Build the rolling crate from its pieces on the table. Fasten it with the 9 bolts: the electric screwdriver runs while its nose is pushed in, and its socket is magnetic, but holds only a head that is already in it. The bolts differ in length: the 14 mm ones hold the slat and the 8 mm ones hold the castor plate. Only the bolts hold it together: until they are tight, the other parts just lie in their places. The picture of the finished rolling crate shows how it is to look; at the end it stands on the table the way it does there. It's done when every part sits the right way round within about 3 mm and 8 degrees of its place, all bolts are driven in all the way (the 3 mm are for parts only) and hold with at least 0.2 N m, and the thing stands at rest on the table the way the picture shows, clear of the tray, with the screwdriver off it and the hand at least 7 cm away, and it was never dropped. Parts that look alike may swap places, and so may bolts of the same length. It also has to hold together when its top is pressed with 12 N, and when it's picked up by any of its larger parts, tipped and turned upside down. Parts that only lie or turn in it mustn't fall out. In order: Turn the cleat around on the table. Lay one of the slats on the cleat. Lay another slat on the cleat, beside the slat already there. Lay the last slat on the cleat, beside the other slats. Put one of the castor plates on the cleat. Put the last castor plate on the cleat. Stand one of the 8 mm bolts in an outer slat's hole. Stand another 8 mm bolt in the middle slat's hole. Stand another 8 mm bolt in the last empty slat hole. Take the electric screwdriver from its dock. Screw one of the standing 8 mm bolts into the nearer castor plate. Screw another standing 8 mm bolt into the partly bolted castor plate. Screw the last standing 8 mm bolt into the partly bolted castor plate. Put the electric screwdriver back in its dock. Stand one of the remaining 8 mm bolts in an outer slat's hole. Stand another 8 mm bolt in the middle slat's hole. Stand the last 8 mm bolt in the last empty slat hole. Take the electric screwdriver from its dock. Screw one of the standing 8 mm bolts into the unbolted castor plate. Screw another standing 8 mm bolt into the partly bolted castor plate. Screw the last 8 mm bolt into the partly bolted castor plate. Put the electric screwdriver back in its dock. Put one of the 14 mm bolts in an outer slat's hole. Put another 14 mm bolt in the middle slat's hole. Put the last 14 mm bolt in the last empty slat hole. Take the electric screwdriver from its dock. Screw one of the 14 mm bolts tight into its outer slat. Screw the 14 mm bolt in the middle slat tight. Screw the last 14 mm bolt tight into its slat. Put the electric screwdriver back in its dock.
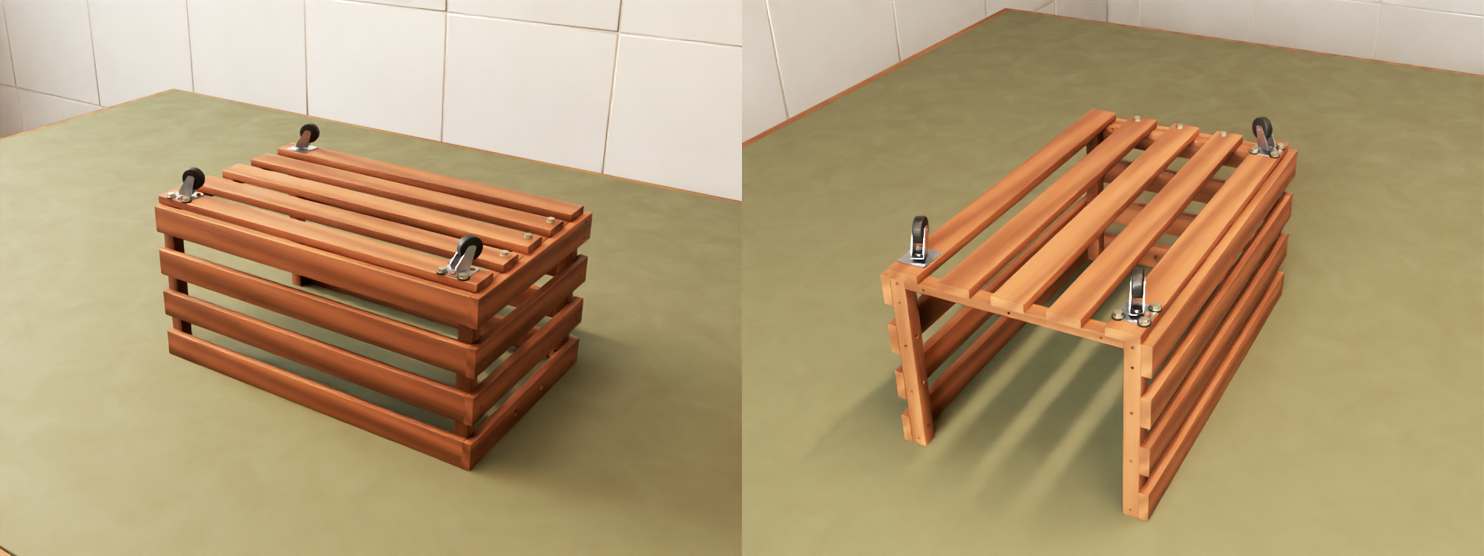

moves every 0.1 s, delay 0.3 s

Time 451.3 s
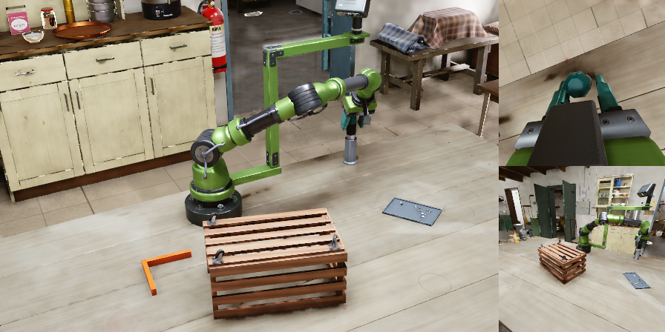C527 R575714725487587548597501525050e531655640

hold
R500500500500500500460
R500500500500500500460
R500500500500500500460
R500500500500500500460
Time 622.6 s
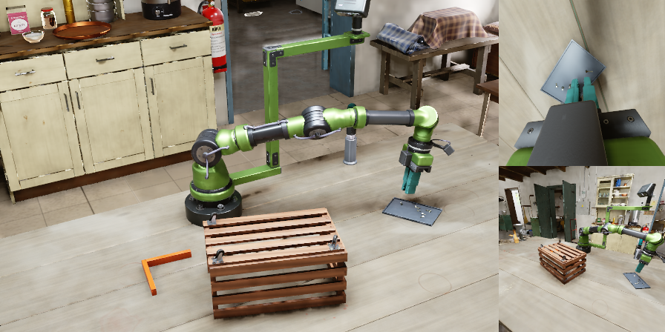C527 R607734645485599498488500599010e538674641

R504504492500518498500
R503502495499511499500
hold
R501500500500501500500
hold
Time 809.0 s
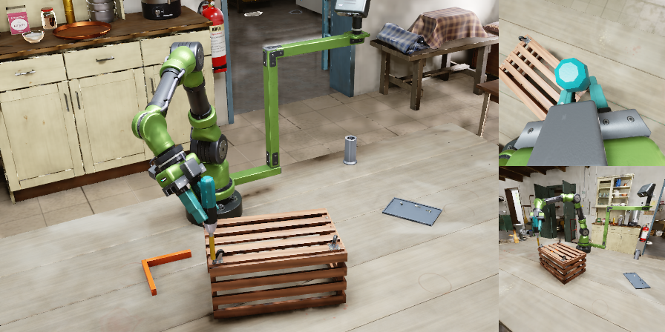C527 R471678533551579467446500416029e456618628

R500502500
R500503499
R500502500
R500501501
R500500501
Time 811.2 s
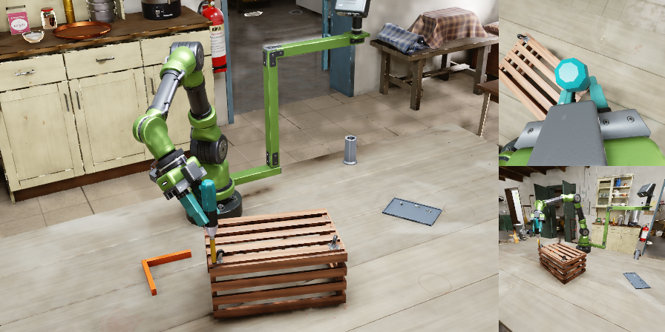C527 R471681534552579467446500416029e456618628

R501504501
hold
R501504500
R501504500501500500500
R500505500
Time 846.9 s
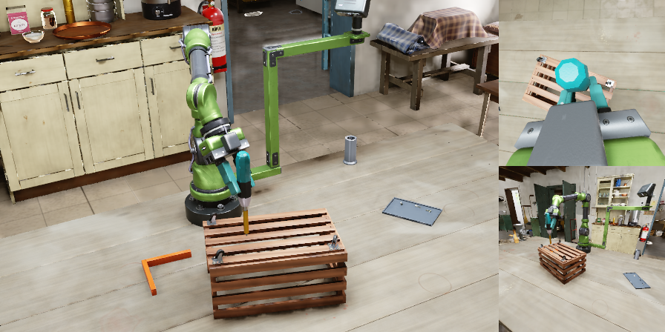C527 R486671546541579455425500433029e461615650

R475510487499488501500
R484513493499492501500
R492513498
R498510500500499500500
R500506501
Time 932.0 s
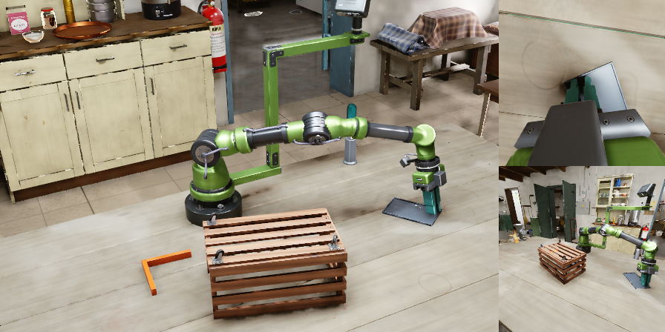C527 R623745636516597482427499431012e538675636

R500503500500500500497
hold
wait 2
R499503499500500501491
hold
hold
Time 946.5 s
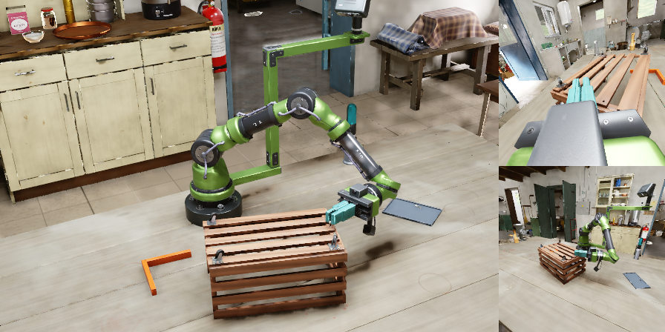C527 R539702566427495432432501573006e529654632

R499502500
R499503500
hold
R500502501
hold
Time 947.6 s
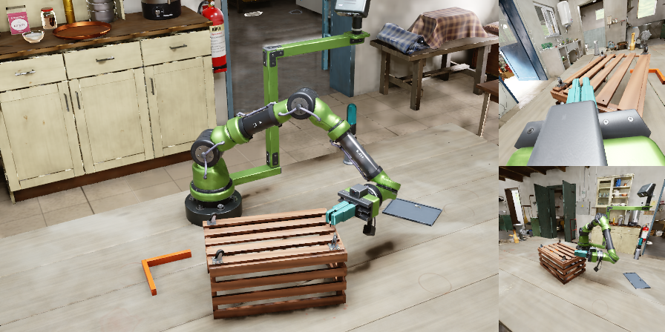C527 R539703566427495432432501573006e529655632

R500502500
R500503500
R501503500
hold
hold
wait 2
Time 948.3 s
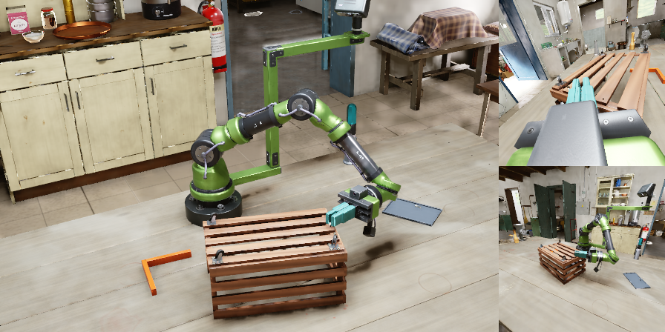C527 R540704566427495432432501573006e529655632

hold
R500500500500500500514
R500500500500500500506
hold
hold
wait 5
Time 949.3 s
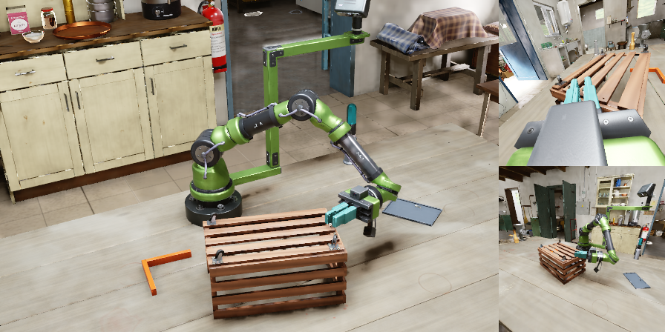C527 R540704566427495432432501573012e529655632

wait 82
R500498500
R499495500
R499491500
R501487500
R503485501501500500500
R505487505502500498500
R510493512506500494500
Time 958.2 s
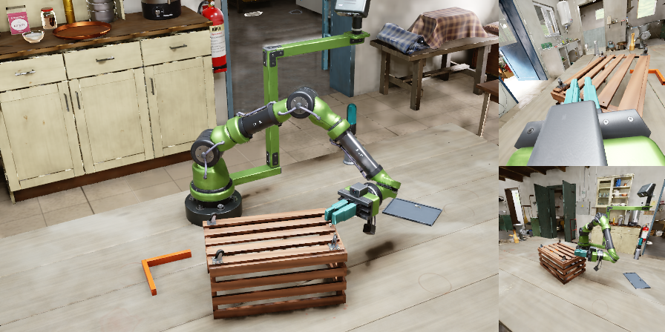C527 R539700566427495432432501573012e528653633

R515500518509500490500
R522507525513501486500
R528513529516499483500
R530517529517496483500
R528518526516491485500e490489493
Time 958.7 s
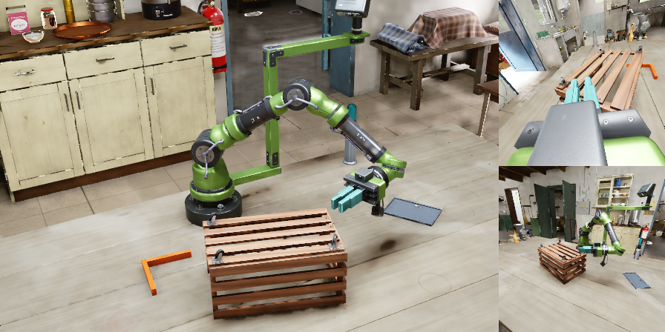C527 R546698574428515433432501573012e526649635

R525516522514483488500
R522513518513475490500
R521512515512469493500
R520510513511466495503
R519509514511465497500
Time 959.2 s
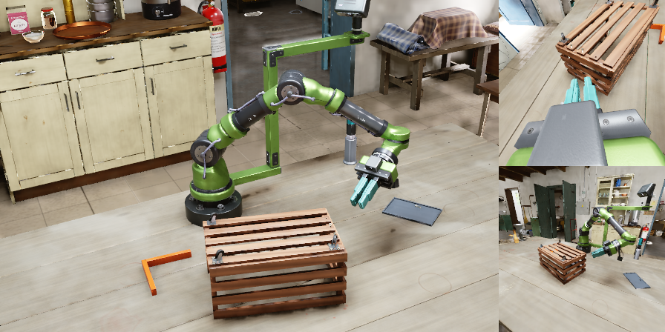C527 R561707587453551428416499554012e519641633

R520509515511465498500
R520509516511465499496
R519508517512465501500
R518508518511464503500e476490489
R518509518511464504505
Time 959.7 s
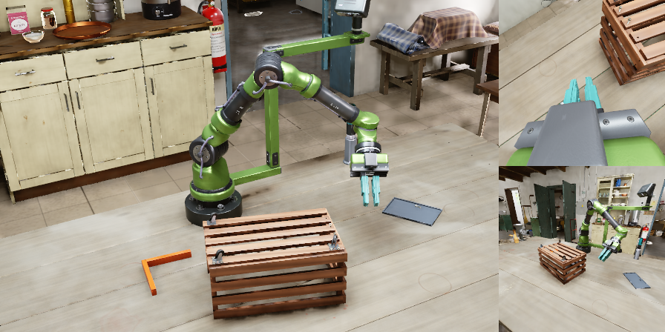C527 R571712595506568426400499491015e504629631

R516509518510465505500
R514508519509465506500
R514508519508464508500
R514508519507464509500
R514507519506465509500e500518465
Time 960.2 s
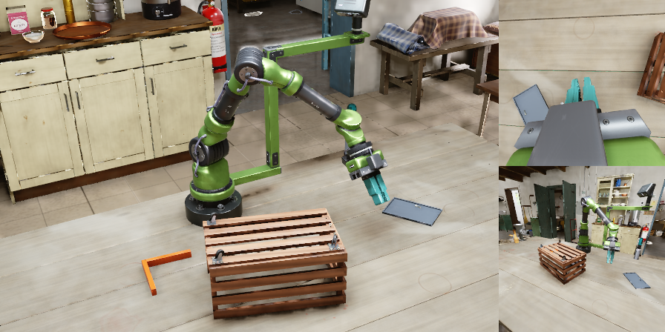C527 R580716605539582457427498431010e494626624

R513506518505465510500
R511507518503464511500
R510508518501464511500
R510508517500464511500
R510508517498464511500
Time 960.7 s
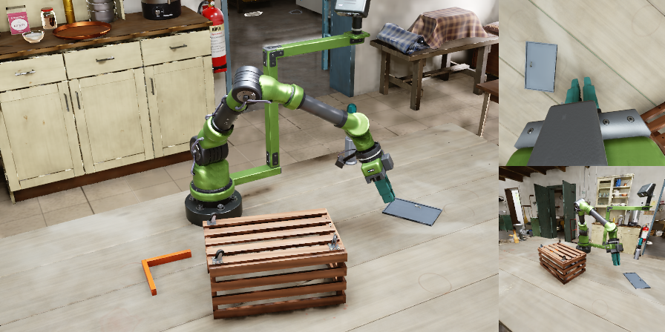C527 R587720615538592493486499401010e495635607

R509507516497464510500
R509507515496464510500
R509507514494464509500e529520509
R509508514494463507500
R510508514495463505500
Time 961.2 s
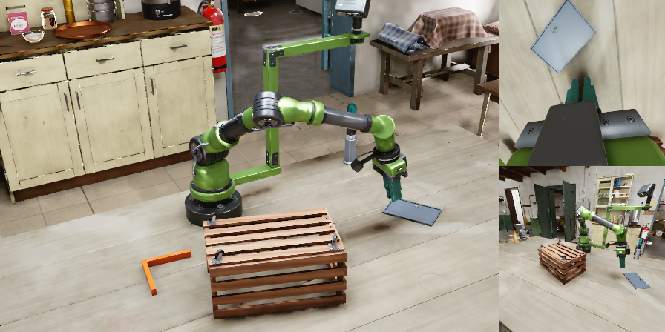C527 R592724624516598509550500414010e509648604

R511508514496463503500
R512508514497462501500
R513508515499461500500
R513507516500461500500
R513506515500461500500
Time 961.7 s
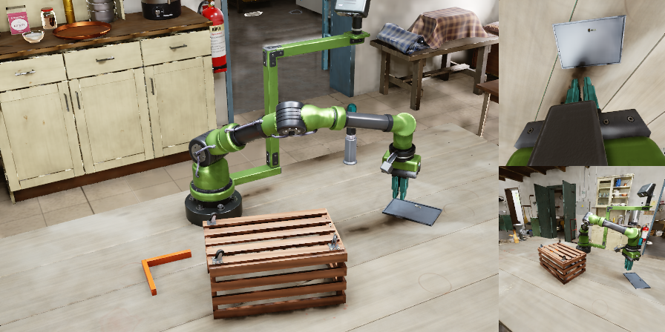C527 R597729632502600507594501466010e521657612

R513507515500461499500
R514508515500461499500e516518517
R514508514500461499500
R513507514500462500500
R512506513500466500500
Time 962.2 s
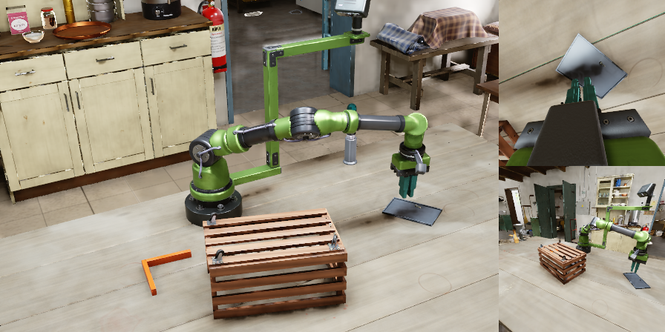C527 R604732640497600507593501538010e531666621

R511506512500471499500
R509504508500480499500
R505502504500488500500
R502501501500494500500
R501500500
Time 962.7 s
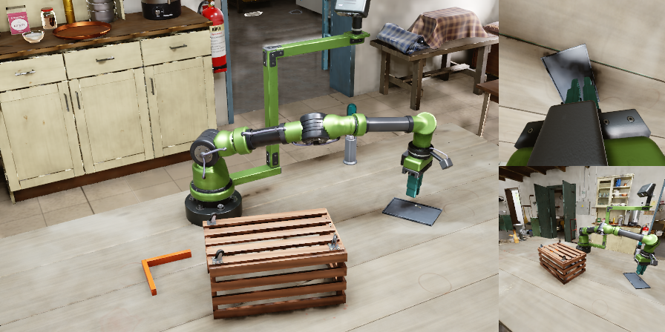C527 R610736647494600504557500582010e537674634

hold
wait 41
R500501500
R500505500500501500500
R500510500500502500500
R499515500500502500500
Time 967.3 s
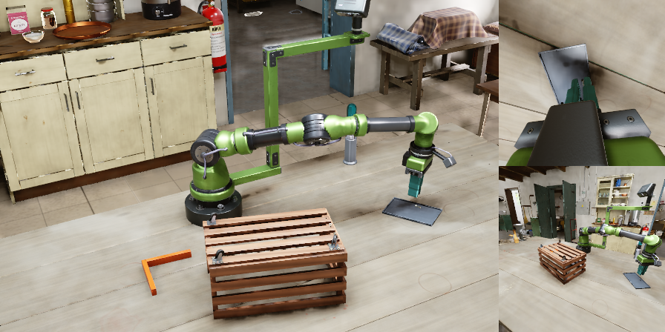C527 R611736647494600504553500585010e538675635

R498519500500502500500
R499518500500502500500
R501513500
R501508500
R500504500
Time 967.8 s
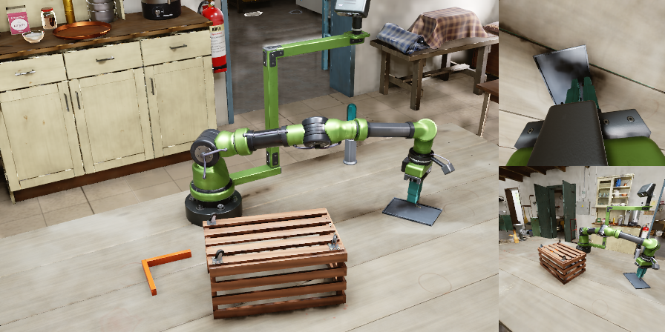C527 R610743647494600504556500583010e538677633

hold
R499503500
R499503500500500500503
R499503500500500500503
R499503500500500501503
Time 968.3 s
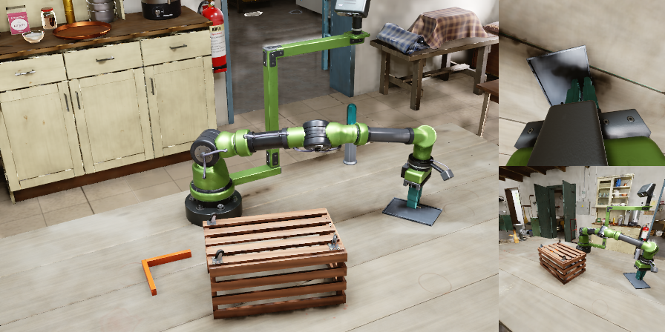C527 R611746647494600504556500583010e538678633

hold
R500503501500500500488
hold
hold
hold
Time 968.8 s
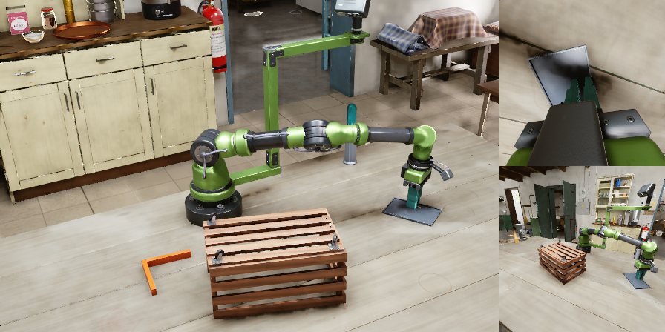C527 R611746647494600504556500583007e538678633

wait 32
R499502500
R499501500
R499499500
R499495500
R500491500
R500488500499502500500
R499486498498505500500
R498483495495511499500e497489498
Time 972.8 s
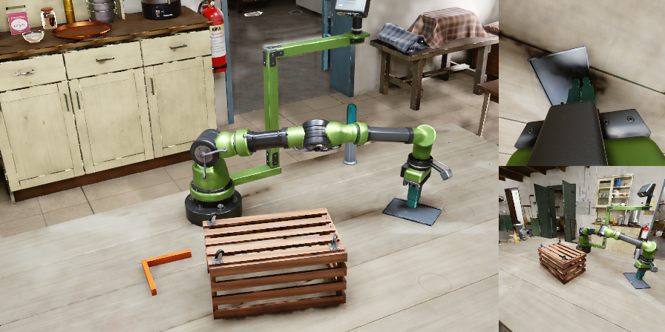C527 R610744647494600504556500583006e538677633

R497478490491519499500
R495474486487526498500
R494471482485531496500
R493470481485534494500
R492470481485535492500
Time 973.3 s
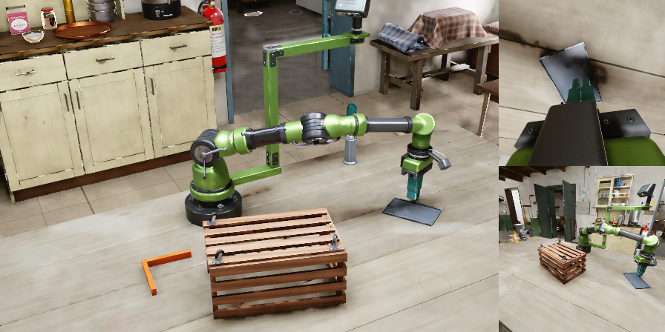C527 R610735644495600495573507568006e536669633

R491470480485536490500e491479502
R490470479485536489500
R489472478486536488500
R488474478486535487500
R487477477486534486500
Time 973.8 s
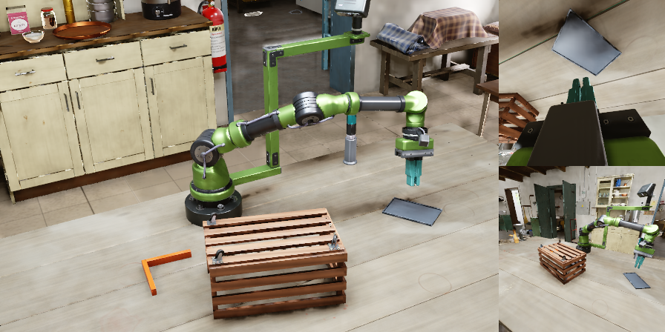C527 R605718634498595469600504507006e530656634

R485480477486533485500
R483481478487532484500e490486497
R483482478487531484500
R483484478488530483500
R482485478487530483500
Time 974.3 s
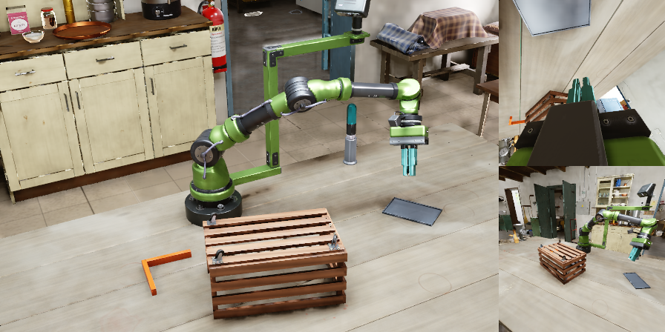C527 R598705621495584447582473449006e525647635

R479486477486531482500
R477489478485530481500
R475493476485530480500
R475495476484530480500e493495494
R474495477483530479500
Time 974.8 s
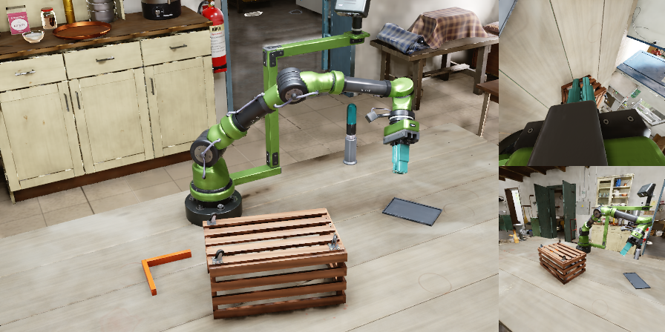C527 R588697609486572432529437428006e520641635

R473496478482530479500
R472497478480529479500
R472498478479527479500
R472499478479526479500
R472499478478525479500
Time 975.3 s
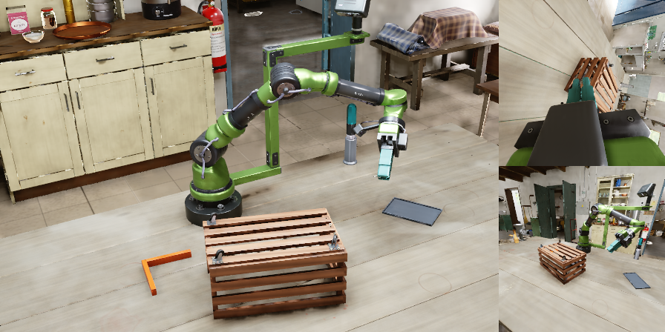C527 R574694596471557423464419454006e517639633

R472499479476523479500e498501492
R471498481475522480500
R469499483474521480500
R468499484473519481500
R468499485472517481500
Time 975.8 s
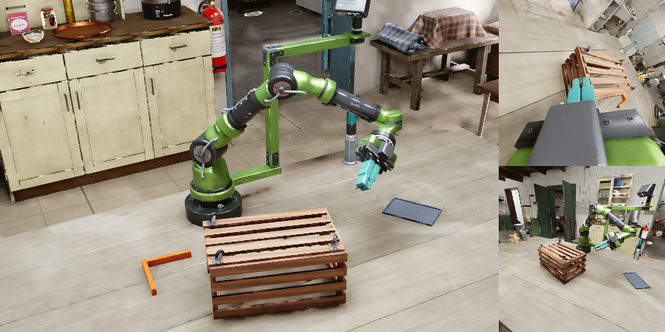C527 R559694584453538420425436513006e515638629

R470501488473515482500
R474505492476513485500
R480508494481510489500e503507491
R488511496488505493500
R494512498495502497500
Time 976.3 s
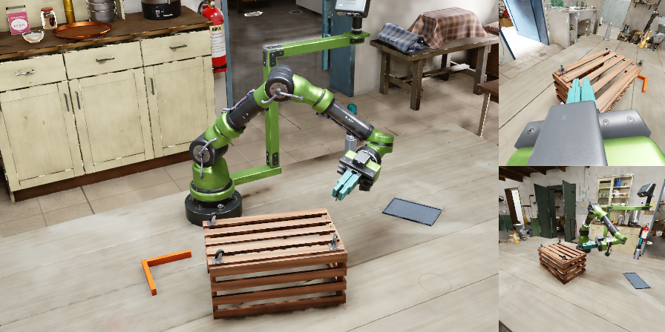C527 R542694577438518424422484560006e515639627

R499509500498501499500
R500506500
hold
hold
hold
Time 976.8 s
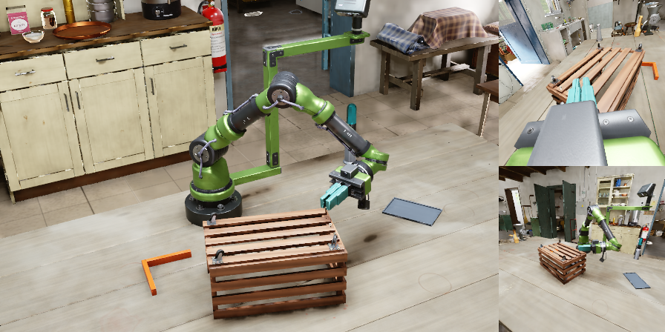C527 R537699575433512427426501567006e516642624

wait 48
R500501500
R500503500
R500505500
R501506500
R501506500
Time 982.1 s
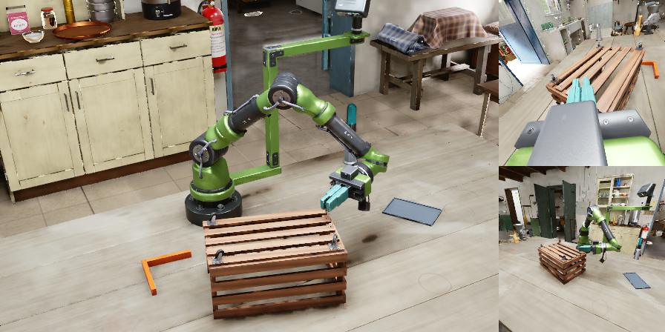C527 R537700575433512427426501567006e517642623

R501505500
R501504500
R501503500
hold
R500501500
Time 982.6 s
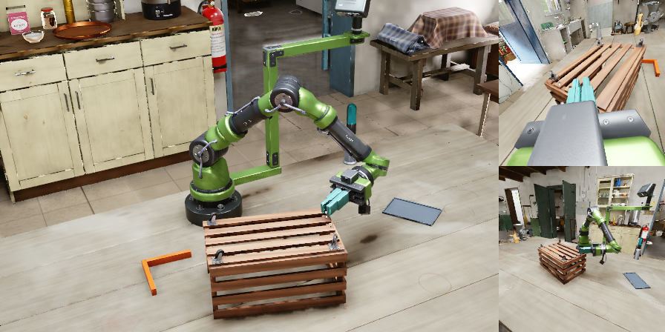C527 R538702575433512427426501567006e518644623

R500501500
hold
hold
hold
hold
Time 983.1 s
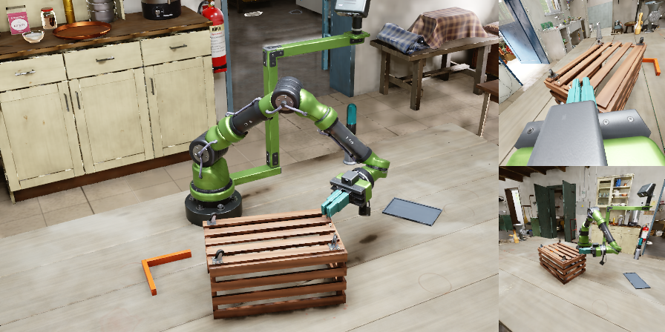C527 R538703575433512427426501567006e518645622

hold
hold
R500502501
R500503501
R500503500
R500502500
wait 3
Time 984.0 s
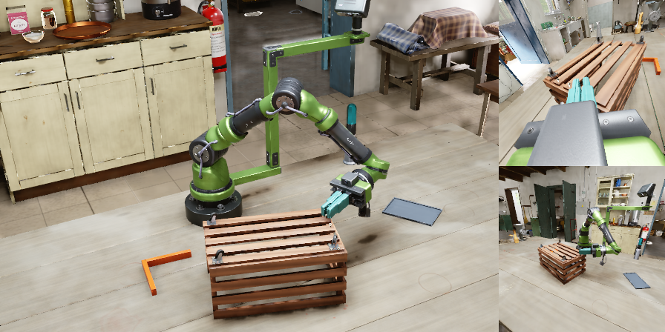C527 R538704575433512427426501567006e519645622

hold
hold
R500500500500500500514
R500500500500500500506
hold
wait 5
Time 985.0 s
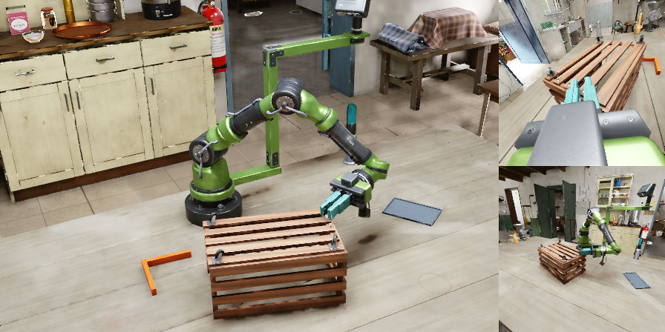C527 R538704575433512427426501567012e519645622

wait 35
R499499499
R499496499
R499492500
R499489500
R499486500501500500500
R500485501502499501500
R503487504507498504500
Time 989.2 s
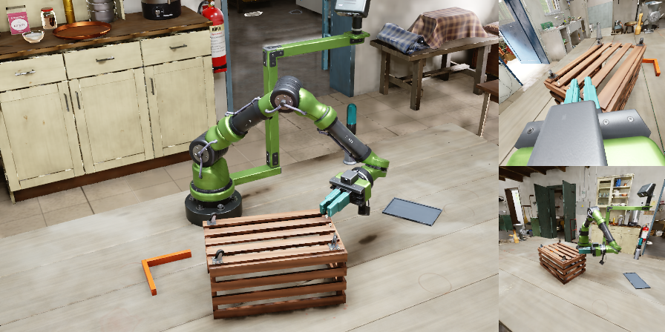C527 R537701575433512427426501567012e517643623

R507491508513496507500
R512496513521493511500
R516502517527491515500e497495504
R518505521529489516500
R518506524530487517503
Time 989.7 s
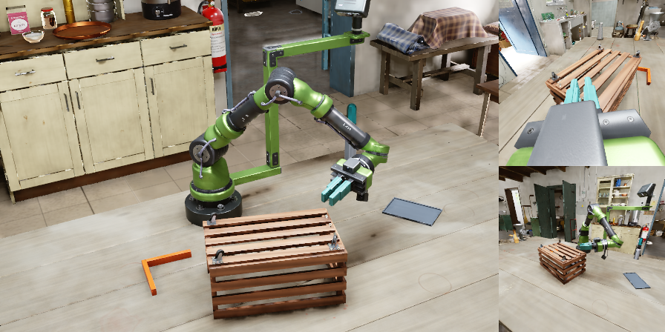C527 R540696579436520426423480560012e514638626

R518506527531485517500
R517507528531485516507
R517506529530484516500
R518505529530482515510e500499501
R518505530529481514500
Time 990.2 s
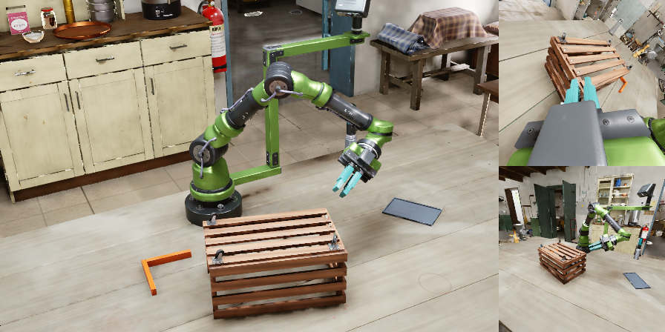C527 R550699592445543429428433515012e513636630

R517505532529480514504
R517505535529478513500
R517506536528478512503
R515506537527477511500
R514506538527476510504e503504497
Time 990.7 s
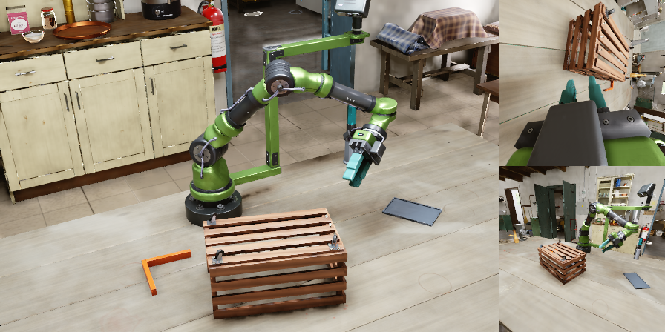C527 R559701610454566440455425451026e514636631

R514506540527475509500
R514507541527475508503
R513505542526474506500
R511504543526473504504
R510504544526473503500
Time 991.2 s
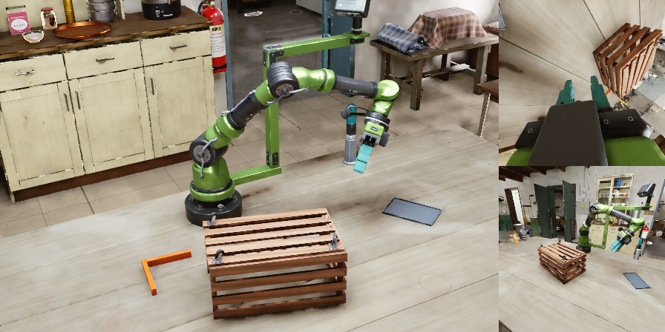C527 R567705631463584460501458409036e516638631

R510504545525473502504
R510505545525473500500e508512493
R510506545525473499503
R510505545524473497500
R509504545524473496500
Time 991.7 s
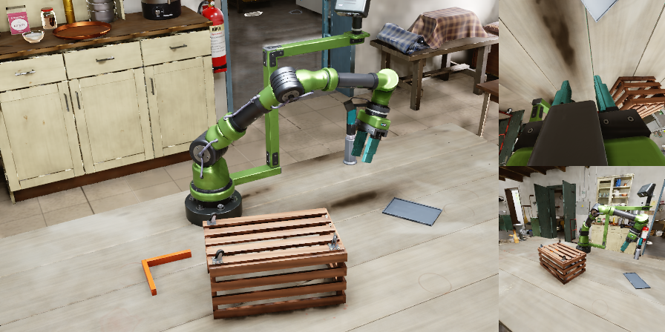C527 R572707655472595487550503413044e519642629

R507503544524473494500
R507502544523474492503e510518491
R507502544523474491500
R506502543523475490500
R506502541523476488500
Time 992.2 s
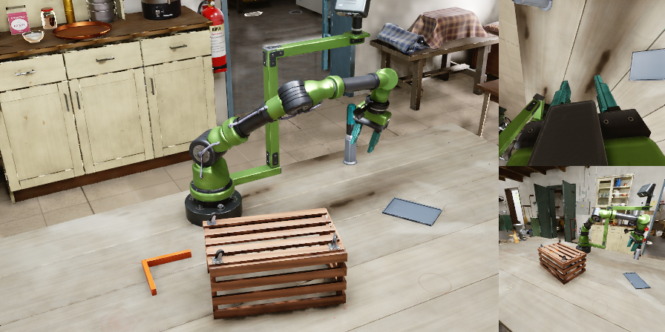C527 R577709680479596518586527458050e524650626

R506502539523477486500
R505501536521479486500
R503500531518482488500
R501499523513487491500e507519496
R500499514508492494500
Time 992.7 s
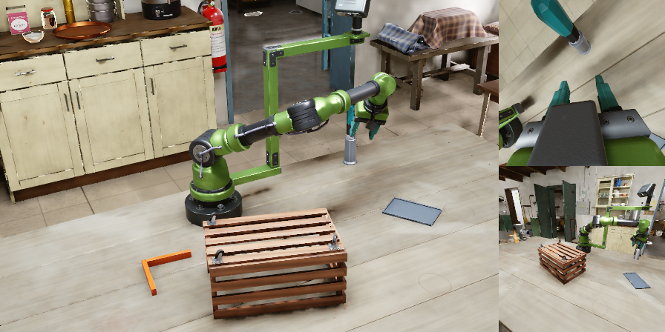C527 R580710702484586548599513510050e530662623

R500499506504496496500
hold
hold
hold
hold
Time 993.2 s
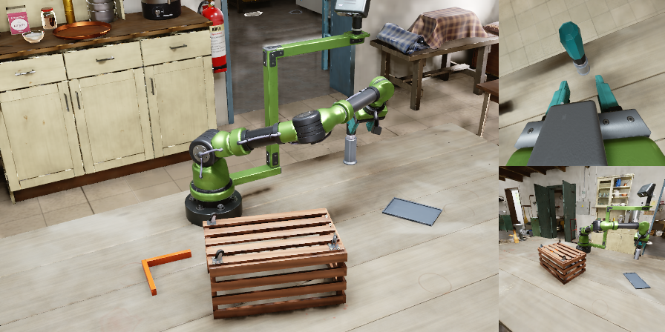C527 R580709708485580558597500525050e532667622

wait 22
R500501502
R499503505
R498507510500499500500
R497510516500498501500
R496512520
R495512521501499500500
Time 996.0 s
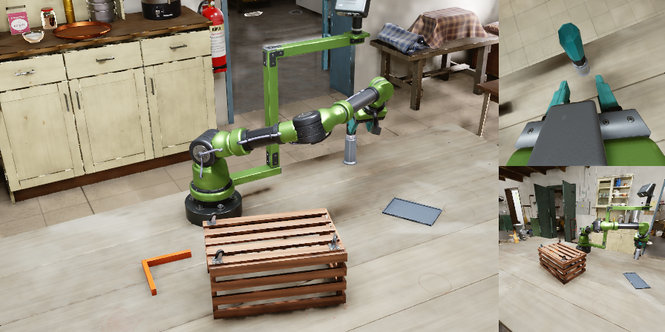C527 R579711711485580558597500526050e532668624

R495510519
R495509515500499500500
R496506511
R498504507
hold
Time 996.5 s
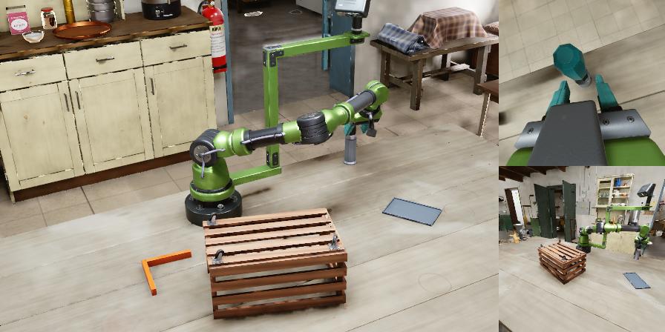C527 R577717721483580558596501528050e535671629

R500500501
R500500500500500500460
R500500500500500500460
R500500500500500500460
hold
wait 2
